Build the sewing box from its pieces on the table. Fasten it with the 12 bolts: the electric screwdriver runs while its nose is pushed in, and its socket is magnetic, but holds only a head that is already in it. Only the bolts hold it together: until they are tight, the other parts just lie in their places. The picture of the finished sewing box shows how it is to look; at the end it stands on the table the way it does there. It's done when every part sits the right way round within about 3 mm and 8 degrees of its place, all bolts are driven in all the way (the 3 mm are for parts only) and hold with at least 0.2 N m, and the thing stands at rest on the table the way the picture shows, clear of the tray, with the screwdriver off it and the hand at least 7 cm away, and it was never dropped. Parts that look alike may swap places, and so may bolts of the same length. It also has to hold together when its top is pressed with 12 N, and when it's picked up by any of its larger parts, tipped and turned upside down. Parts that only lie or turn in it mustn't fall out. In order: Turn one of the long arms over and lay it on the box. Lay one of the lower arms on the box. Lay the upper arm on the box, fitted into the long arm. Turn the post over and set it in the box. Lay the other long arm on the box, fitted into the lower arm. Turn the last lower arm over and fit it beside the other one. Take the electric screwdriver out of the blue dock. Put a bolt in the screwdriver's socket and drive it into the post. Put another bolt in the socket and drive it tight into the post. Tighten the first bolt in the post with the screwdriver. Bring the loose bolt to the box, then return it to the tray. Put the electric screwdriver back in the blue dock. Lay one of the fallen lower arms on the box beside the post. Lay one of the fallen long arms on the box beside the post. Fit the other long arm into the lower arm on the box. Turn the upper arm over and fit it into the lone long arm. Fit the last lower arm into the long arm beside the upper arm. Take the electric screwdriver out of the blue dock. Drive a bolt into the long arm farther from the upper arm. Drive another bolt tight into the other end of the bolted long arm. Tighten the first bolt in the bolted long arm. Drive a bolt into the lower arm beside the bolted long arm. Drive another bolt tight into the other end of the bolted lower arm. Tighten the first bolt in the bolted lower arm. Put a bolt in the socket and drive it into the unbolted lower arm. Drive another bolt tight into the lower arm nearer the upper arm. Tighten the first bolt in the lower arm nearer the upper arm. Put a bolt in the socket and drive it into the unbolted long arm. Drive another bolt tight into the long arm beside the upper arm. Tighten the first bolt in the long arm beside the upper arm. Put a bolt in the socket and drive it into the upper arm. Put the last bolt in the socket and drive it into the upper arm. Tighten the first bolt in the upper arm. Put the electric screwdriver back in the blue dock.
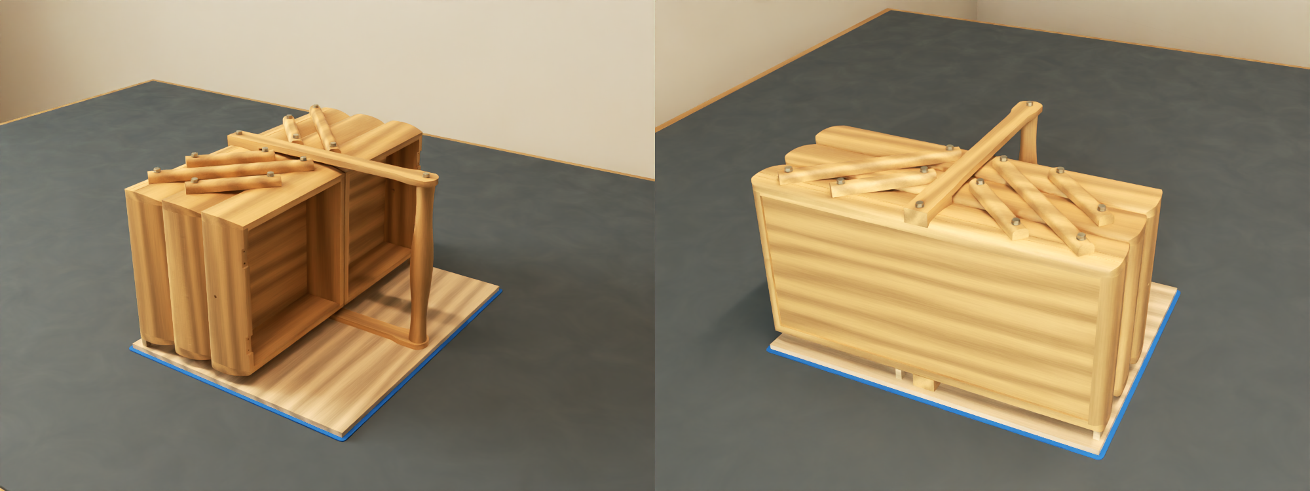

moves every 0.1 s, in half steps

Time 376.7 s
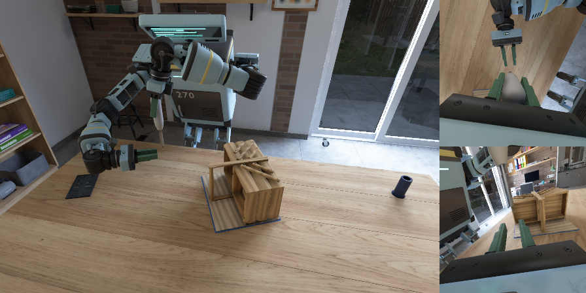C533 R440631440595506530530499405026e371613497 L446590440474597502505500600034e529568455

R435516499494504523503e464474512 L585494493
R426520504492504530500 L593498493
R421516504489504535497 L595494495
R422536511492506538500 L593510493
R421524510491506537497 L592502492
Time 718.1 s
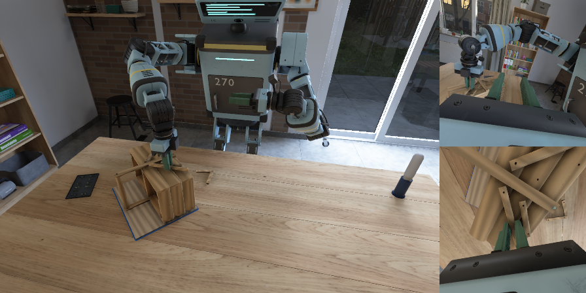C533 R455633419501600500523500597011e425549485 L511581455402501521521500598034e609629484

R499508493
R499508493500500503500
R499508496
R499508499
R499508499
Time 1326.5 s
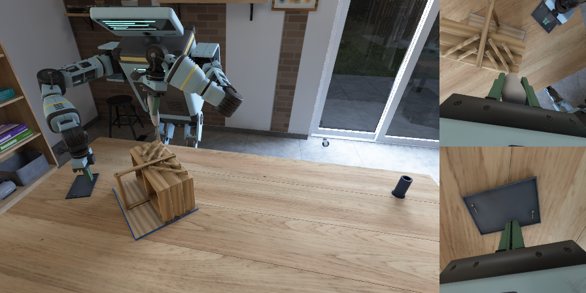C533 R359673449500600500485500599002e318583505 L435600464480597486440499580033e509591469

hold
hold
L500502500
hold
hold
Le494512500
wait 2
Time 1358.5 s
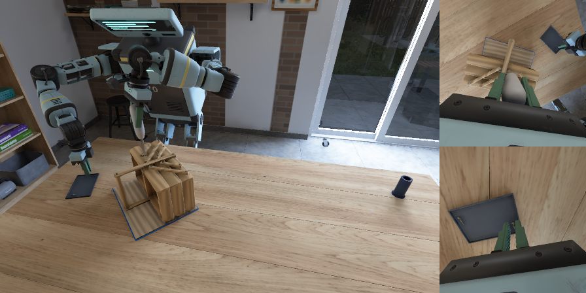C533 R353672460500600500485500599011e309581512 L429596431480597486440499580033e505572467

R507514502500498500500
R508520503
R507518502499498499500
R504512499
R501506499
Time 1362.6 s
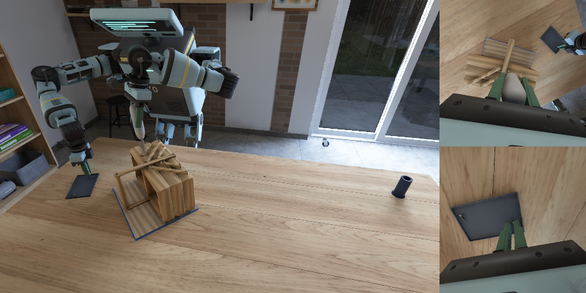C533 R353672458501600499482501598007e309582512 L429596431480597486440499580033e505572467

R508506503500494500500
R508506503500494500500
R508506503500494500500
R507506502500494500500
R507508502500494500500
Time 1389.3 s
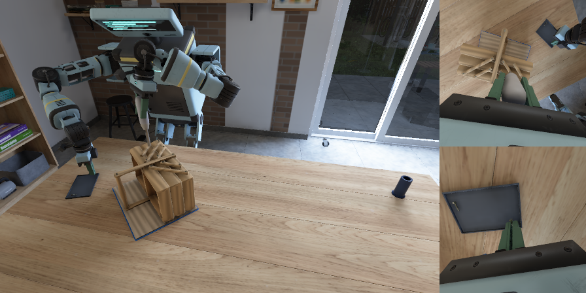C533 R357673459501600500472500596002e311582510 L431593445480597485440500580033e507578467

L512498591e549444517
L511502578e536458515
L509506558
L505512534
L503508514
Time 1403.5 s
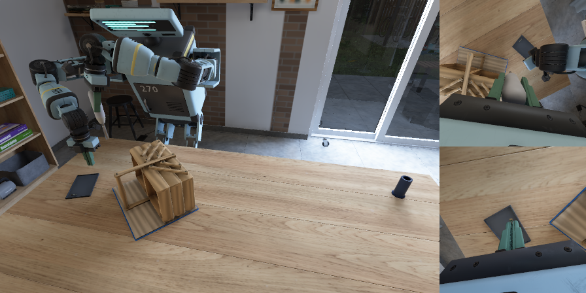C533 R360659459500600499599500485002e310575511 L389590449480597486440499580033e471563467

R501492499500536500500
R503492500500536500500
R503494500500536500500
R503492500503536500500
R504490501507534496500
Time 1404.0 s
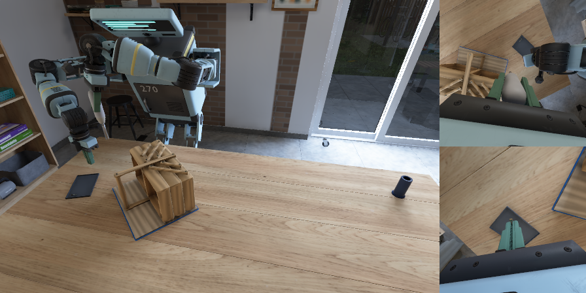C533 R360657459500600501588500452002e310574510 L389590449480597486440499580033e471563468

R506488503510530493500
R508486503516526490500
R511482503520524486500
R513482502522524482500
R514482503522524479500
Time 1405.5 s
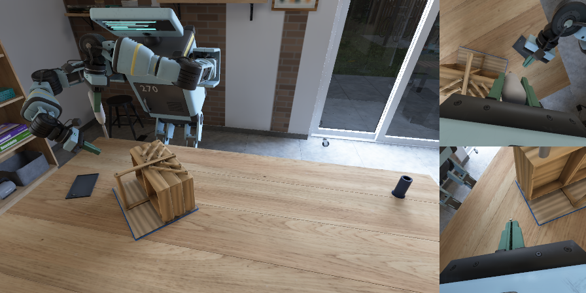C533 R374643459565571526538500407002e308585512 L389590449480597486440499580033e471563468

R523484492510522473500
R521486493509524472500
R521488493506524472500
R523486492505522470500
R524486491505522470500
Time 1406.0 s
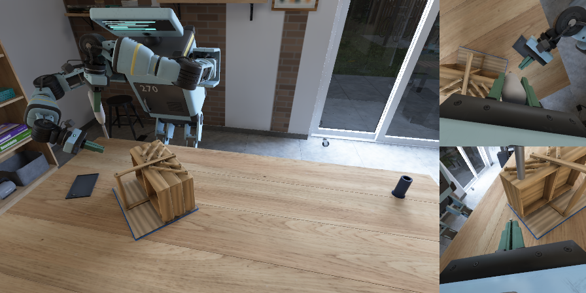C533 R381639457585550515517500401002e305592517 L389590449480597486440499580033e471563468

R523488489503524472500
R521488491501524472500
R519486490499522470500
R520486489499522470500
R520486489499524470500
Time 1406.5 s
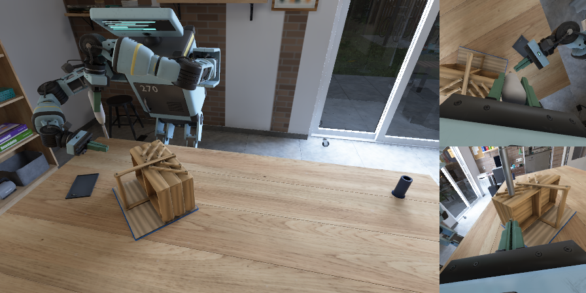C533 R387635454597524495495499400002e302602524 L389590449480597486440499580033e471563468

R521486491498522472500
R520486489496522473500
R520486489496518479500
R517488492496514484500
R517490495496508490500
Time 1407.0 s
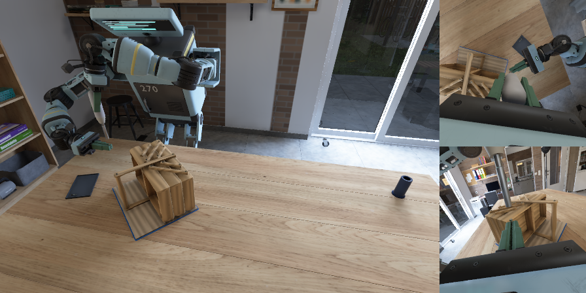C533 R392631451598504479479499402002e302611529 L389590449480597486440499580033e471563468

R513494496
R507496499500500497500
hold
hold
hold
hold
hold
hold
hold
hold
hold
hold
hold
hold
hold
hold
hold
R500500500
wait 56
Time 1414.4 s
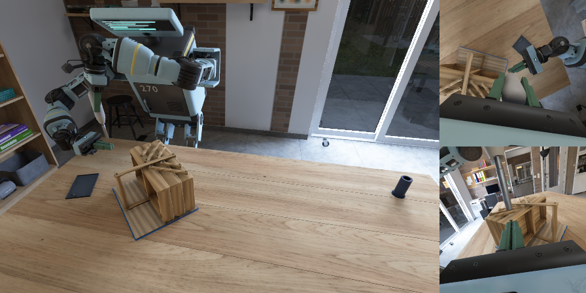C533 R393631451598503478478500402002e303613529 L389590449480597486440499580033e471563468

L506506503
L511516503
L510520502
L503516500
L500514500
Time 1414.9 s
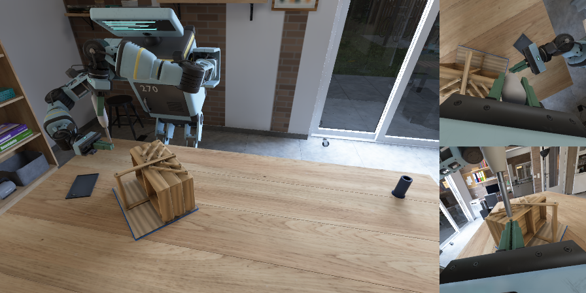C533 R393631451598503478478500402002e303613529 L390594449480597486440499580033e473566467

L499516501
L500514500e504502499
R500496500 L500512500
L501510501
L500510500
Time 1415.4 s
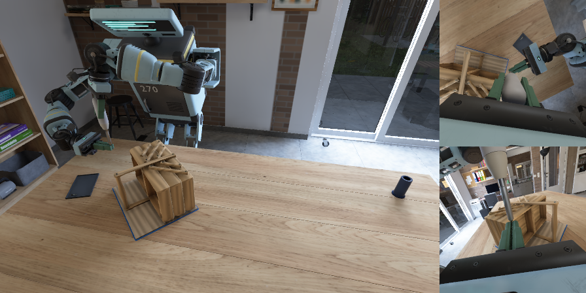C533 R393631451598503478478500402002e303613529 L390596450480597486440499580033e474567466

L500512500
L500514500
L500512500
L500510500
L500510500
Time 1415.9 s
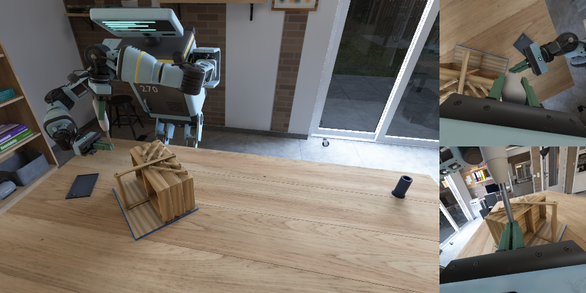C533 R393631451598503478478500402002e303613529 L390598449480597486440499580033e474567466

hold
R501494501499500499500
hold
hold
hold
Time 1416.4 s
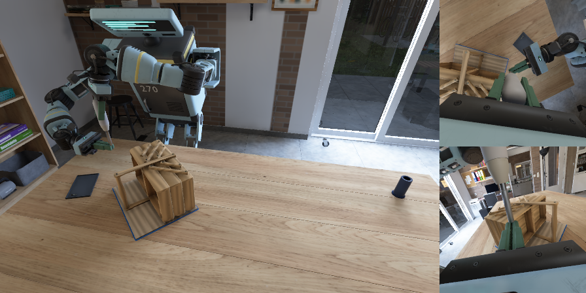C533 R393631451597504478478500403002e303613529 L390598449480597486439499580033e474568466

hold
hold
hold
R501496501
L500502500
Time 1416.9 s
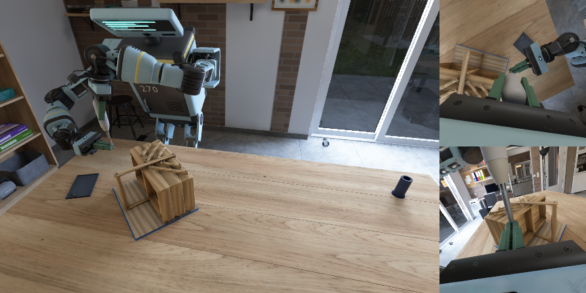C533 R393631451597504478478499402002e303613529 L390598449480597486440499580033e474567466

L499494501
L499494501
R500498500500500500524
L500502500
hold
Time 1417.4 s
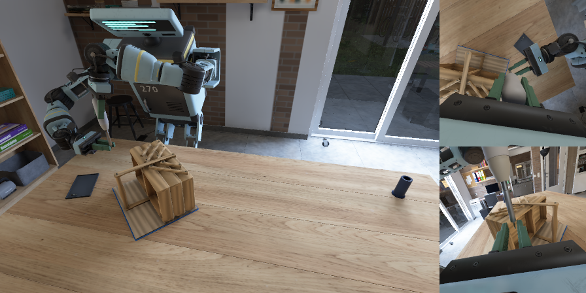C533 R393630451598503478478499402025e303613529 L390597449480597485440500580033e474567466

hold
hold
R500504500
hold
R497502500 L500486500
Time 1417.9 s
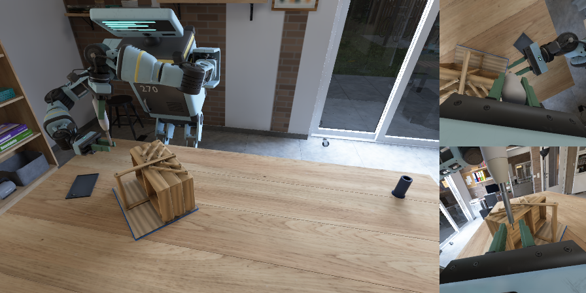C533 R393631451598503478478499402026e303613529 L390597449480597486440499580033e474567466

R493500501 L500470500
R484500504 L508464503
R476500507500498503500 L525470506
R470504506501492510500 L548482509
R467506504504486516500 L568496515
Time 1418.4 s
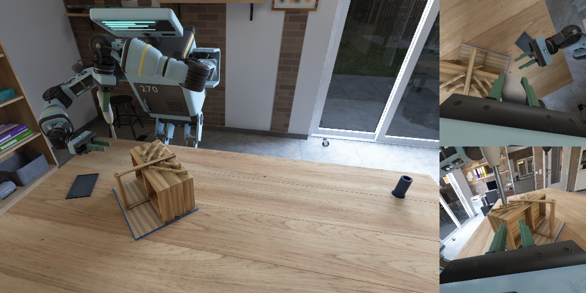C533 R387631452598508482482499402026e301610530 L397590451480597486440499580033e478564466

R469506502505482523500 L580504517e579508493
R470508501504478527500e501450469 L586504517500500500500
R472508499504476530500 L586504520
R472502494499476531500 L583504520
R473516495502476531500 L568516515
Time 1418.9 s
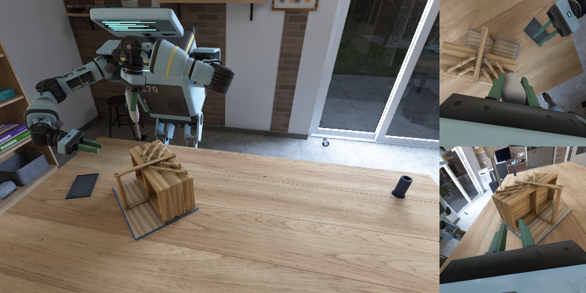C533 R379634452594534503503499400026e302599522 L420593457480597485440499580033e501567467

R472508491499476531503 L545514509
R472510491497476531500 L524512505
R471512490495476530497 L508510500
R472512488495476530500
R473512487495478530497
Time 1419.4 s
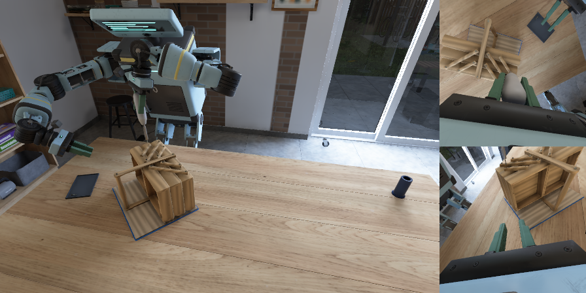C533 R371637448578559520525500403024e310590512 L424595457480597486440499580033e507570468

R473512487492478530500
R472512485490476529497
R473514484490476529500
R475516483488476528496
R475518483487476527500
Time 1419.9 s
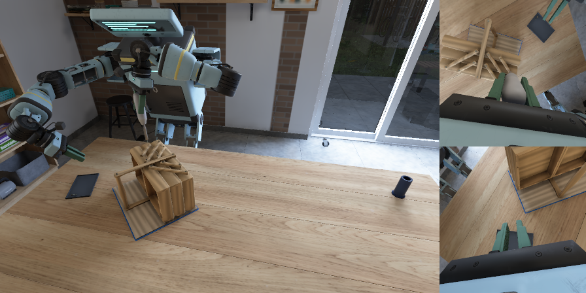C533 R364641444554579528546499411017e320584504 L424595457480597486440499580033e507570468

R476518481487476527500
R478520483485476525500
R478520483484476527496
R476522481483478525500
R481522483481478524500
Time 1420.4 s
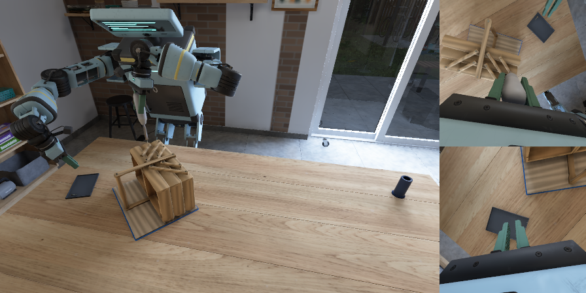C533 R357646439528593524565500424013e327581500 L424595457480597486440499580033e507570468

R481524483480476522500
R481524483478476521500
R482526484478476521500
R483524486478478521500
R486522488478476518500
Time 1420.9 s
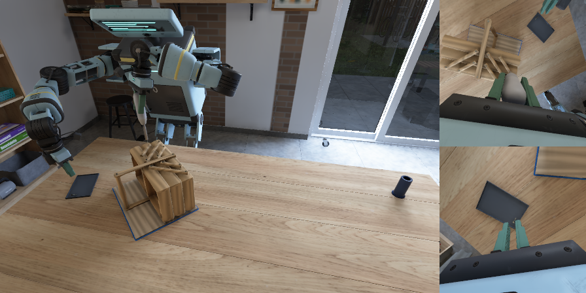C533 R353653434505600508580500441013e326579500 L424595457480597486440499580033e507570468

R487520490481472512500
R490516493487470507500
R493512496493466504500
R496510496497464503500
R497508497500462500500
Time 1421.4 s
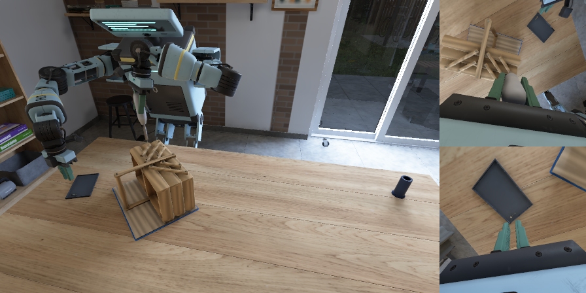C533 R350657432499600499595500468013e324579501 L424595457480597486440499580033e507570468

R497506500500462500500
R497508500500462500500
R499508499500462500500
R499508499500464500500
R499508499500464500500
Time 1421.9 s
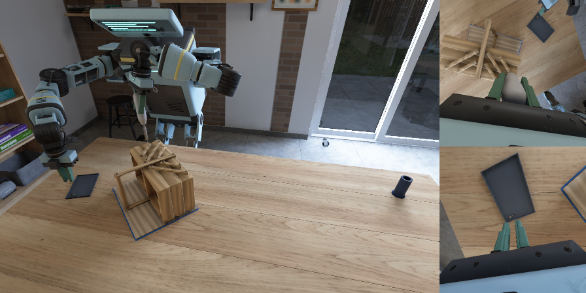C533 R350659432499600500600501504013e324581501 L424595457480597486440499580033e507570468

R497508500500462500500
R496506499500462500500e503500500
R496508499500462500500
R499508499500462500500
R499508499500462500500
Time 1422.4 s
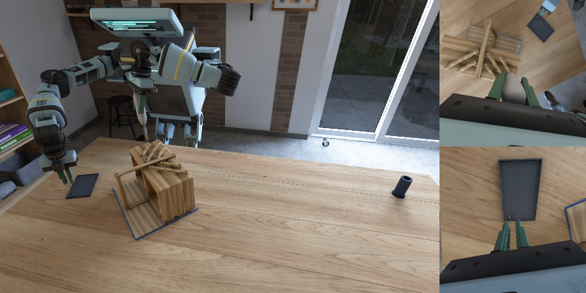C533 R349661431500600500592501540013e325583501 L424595457480597486440499580033e507570468

R497506497500462500500
R497506500500462500500
R497506500500464500500
R496506499500464500500
R499508499500462500500
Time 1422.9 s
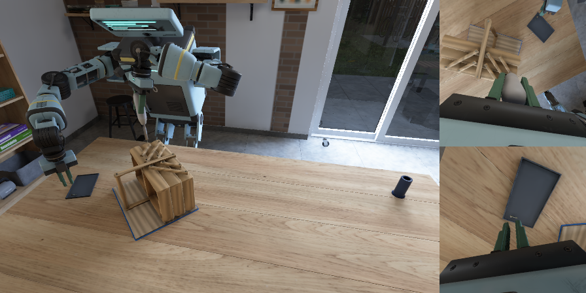C533 R348663431500600499572501569013e325584501 L424595457480597486440499580033e507570468

R499508499500462500500
R497508500500462500500
R496508499500462500500
R496508499500462500500
R499508499500462500500
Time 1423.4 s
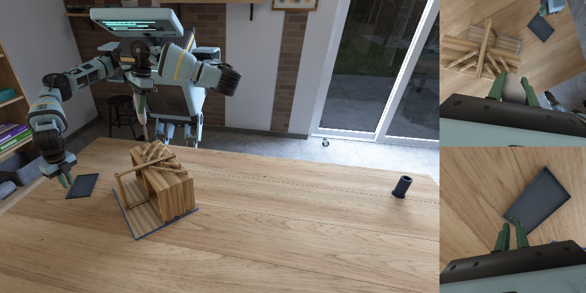C533 R348665430500600500542501591013e326586501 L424595457480597486440499580033e507570468

R496508499500464500500
R496508499500462500500
R497506500500462500500
R499506499500462500500
R497508497500464500500
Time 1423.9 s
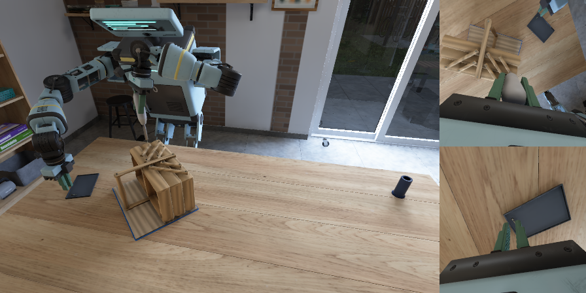C533 R347667430500600500507500600013e326588501 L424595457480597486440499580033e507570468

R499508499500464500500
R497512500500468500500
R497516500500476500500
R500518500500484500500
R501512499500492500500
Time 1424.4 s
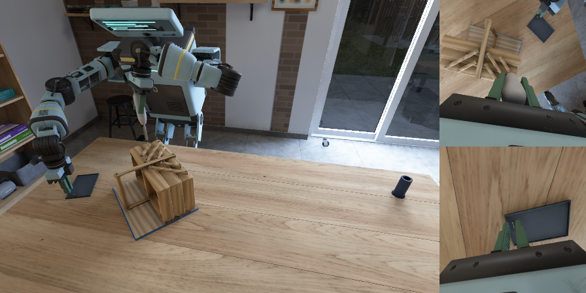C533 R347671429500600500484500599013e328591501 L424595457480597486440499580033e507570468

R500508500
hold
hold
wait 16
R504508499
R507514499
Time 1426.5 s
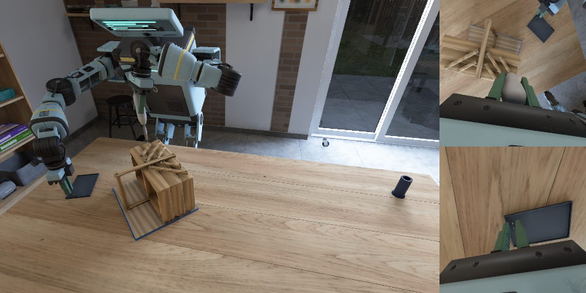C533 R347673429500600500484500599013e329593500 L424595458480597486440499580033e507570468

R508518500
R507516502
R506514503
R501508501
R500504503
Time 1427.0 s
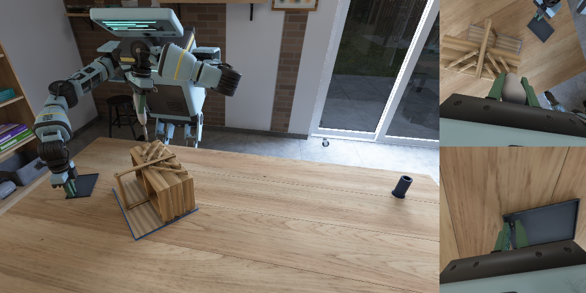C533 R348676430500600500484500599013e330594500 L424595457480597486440499580033e507570468

R500500506
R498500507
R498500507
R498500507
R498498507
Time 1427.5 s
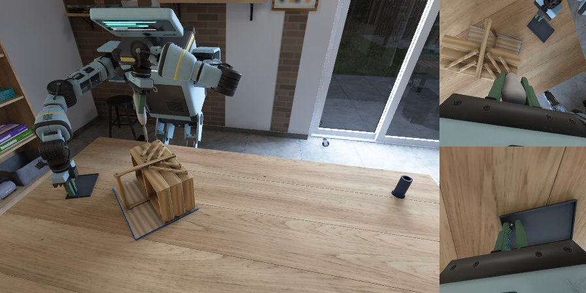C533 R348676431500600500484500599013e328594501 L424595457480597486440499580033e507570468

hold
hold
R497492497
R496482496
R493478496
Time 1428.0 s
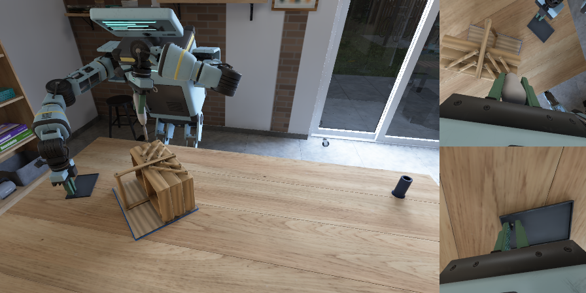C533 R347674431500600500484500599013e327593501 L424595457480597486440499580033e507570468

R493480496
hold
hold
R499500501
hold
hold
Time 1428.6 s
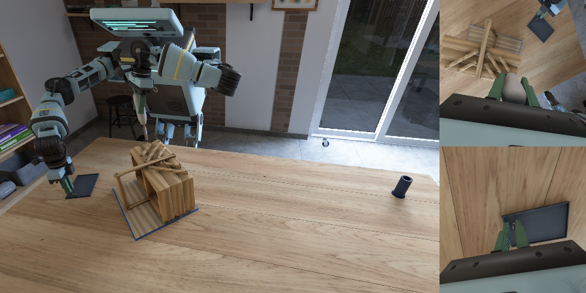C533 R346672431500600500484500599013e326591501 L424595457480597486440499580033e507570468

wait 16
R503502500
R506504500
R507506502
R508506503
R510506502
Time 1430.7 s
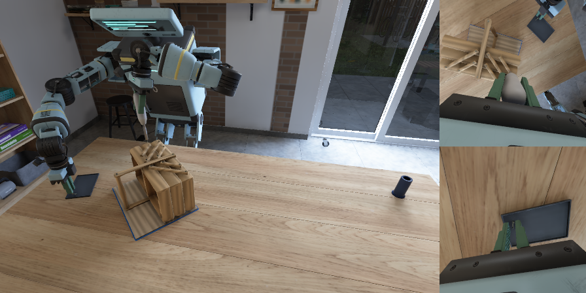C533 R348673431500600500484500599013e327592501 L424595457480597486440499580033e507570468

R508506500
R507506502
R507506502
R508506500
R508506500
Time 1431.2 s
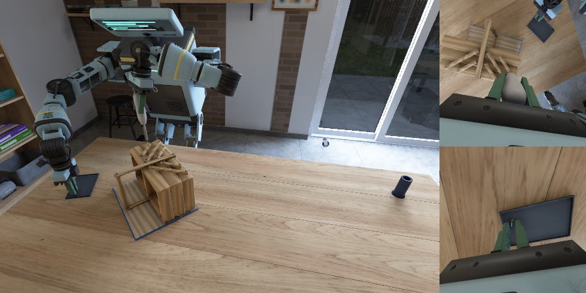C533 R350675431500600500484500599013e328593501 L424595457480597486440499580033e507570468

R507506502
R504508501
R500510500
R499508499
R500506500
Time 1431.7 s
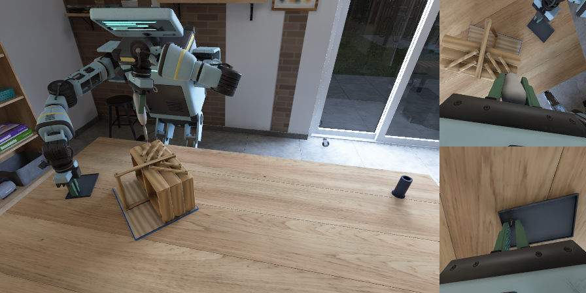C533 R351677431500600500484500599013e329594501 L424595457480597486440499580033e507570468

R501504501
R501504501
R500504500
R500504500
R500500500
